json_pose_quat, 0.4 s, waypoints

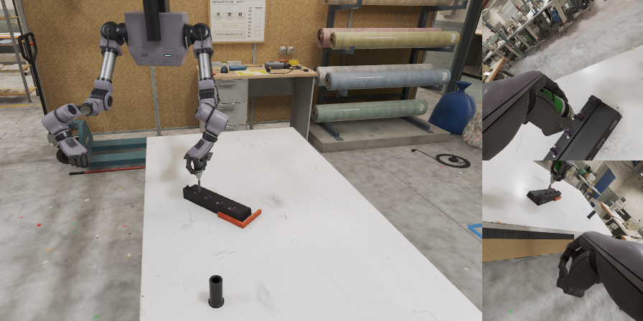R 581 -230 145, 0 0 -100, 50 87 0, 0, tips 15 41 108, 21 50 110, 5 43 70, -11 41 62, -27 38 56. L 599 267 166, -6 6 -100, -56 82 8, 27, tips 14 -25 124, 22 -67 125, 5 -68 125, -12 -43 56, -28 -40 51. Base. Camera 1828 466 831, -89 -1 -45, -3 100 2
{"right": {"position": [0.581, -0.230, 0.145], "rotation": [0.000, -0.257, -0.966, 0.002], "gripper": 0.000, "thumb": [0.015, 0.041, 0.108], "index": [0.021, 0.050, 0.110], "middle": [0.005, 0.043, 0.070], "ring": [-0.011, 0.041, 0.062], "little": [-0.027, 0.038, 0.056]}, "left": {"position": [0.599, 0.267, 0.166], "rotation": [0.018, 0.295, -0.955, -0.035], "gripper": 0.027, "thumb": [0.014, -0.025, 0.124], "index": [0.022, -0.067, 0.125], "middle": [0.005, -0.068, 0.125], "ring": [-0.012, -0.043, 0.056], "little": [-0.028, -0.040, 0.051]}, "base": [0.000, 0.000, 0.000]}

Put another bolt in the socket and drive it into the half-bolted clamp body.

{"right": {"thumb": [0.015, 0.043, 0.107], "index": [0.021, 0.048, 0.108], "middle": [0.005, 0.044, 0.070]}, "left": {"position": [0.598, 0.268, 0.159], "rotation": [0.018, 0.295, -0.955, -0.036], "gripper": 0.013, "thumb": [0.017, -0.054, 0.114], "index": [0.022, -0.051, 0.120], "middle": [0.004, -0.053, 0.119], "ring": [-0.012, -0.042, 0.056], "little": [-0.027, -0.040, 0.051]}}
